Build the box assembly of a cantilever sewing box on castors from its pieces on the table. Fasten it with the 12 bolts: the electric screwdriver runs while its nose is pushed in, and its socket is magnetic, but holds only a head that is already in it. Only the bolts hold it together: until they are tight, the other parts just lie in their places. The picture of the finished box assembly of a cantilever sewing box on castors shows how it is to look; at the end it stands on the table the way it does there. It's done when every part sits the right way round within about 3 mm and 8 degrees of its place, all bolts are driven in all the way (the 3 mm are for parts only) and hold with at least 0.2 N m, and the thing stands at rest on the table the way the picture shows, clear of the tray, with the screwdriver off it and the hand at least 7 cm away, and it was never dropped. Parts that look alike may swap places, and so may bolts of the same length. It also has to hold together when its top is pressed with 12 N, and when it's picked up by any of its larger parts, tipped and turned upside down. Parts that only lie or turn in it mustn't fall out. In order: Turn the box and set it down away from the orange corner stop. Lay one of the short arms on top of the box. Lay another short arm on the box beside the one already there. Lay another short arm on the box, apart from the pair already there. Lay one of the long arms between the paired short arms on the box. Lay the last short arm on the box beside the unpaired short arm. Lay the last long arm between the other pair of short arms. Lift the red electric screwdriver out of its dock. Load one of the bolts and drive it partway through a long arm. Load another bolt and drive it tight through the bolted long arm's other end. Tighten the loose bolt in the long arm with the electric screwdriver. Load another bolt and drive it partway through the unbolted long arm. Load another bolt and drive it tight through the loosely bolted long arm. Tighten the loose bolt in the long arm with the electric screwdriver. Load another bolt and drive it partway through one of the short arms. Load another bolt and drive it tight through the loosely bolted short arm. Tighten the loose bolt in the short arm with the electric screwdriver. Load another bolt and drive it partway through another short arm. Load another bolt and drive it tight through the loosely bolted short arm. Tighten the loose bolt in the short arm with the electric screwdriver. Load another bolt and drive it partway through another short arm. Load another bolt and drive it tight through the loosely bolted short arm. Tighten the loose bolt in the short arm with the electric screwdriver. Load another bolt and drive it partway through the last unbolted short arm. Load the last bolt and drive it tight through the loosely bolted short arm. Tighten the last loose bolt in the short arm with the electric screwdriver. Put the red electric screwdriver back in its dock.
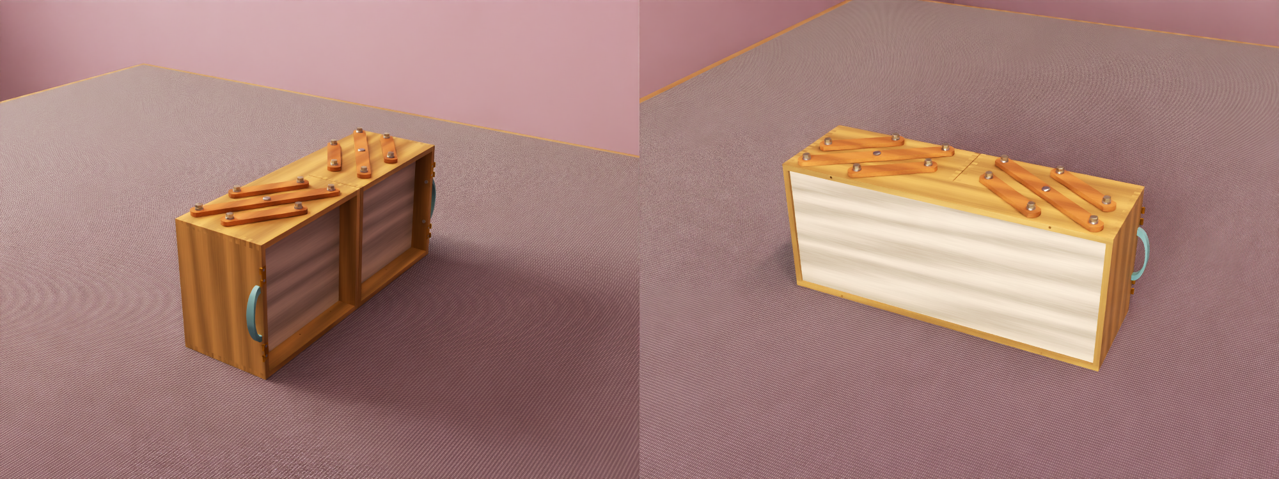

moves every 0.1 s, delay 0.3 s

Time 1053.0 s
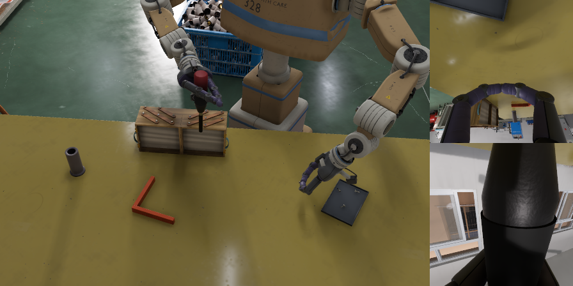C544 R496664454527498404596499527000t500524642i500531657e454662574 L562732447449585515472500404000t500508630i500494630e628653480

Rt512533466i488438477 L462486517503498518500
Rt512533466i488438477 L462486517502499519500
Rt512533466i488438477 L461487517502499519500
Rt512533466i488438477 L460489518503499519500
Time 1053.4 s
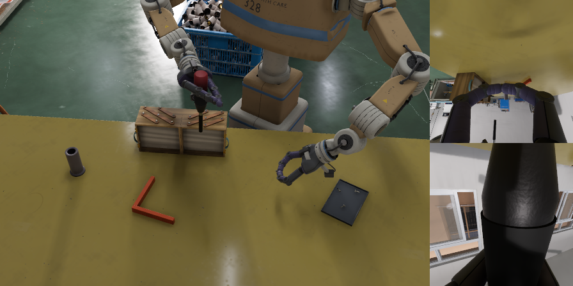C544 R496664454527498404596499527000t500524642i500531657e454662574 L545726453429569516481503402000t500508630i500494630e631660482

Rt512533466i488438477 L460489519503498519500
Rt512533466i488438477 L461488518502498519500
Rt512533466i488438477 L461487519502498518500
Rt512533466i488438477 L460487520502499518500
